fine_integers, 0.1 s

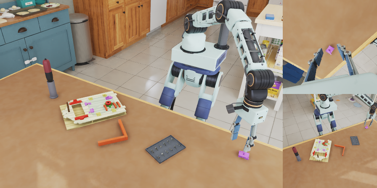R 526 427 90, 0 0 -100, -56 -83 0, 60. Base. Camera 1343 484 773, -71 -46 -54, -54 84 0
52635,42713,8982,30026,-9117,51,6032,0,0,0

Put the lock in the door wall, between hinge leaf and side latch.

52223,43161,8880,30235,-8465,439,6034,0,0,0
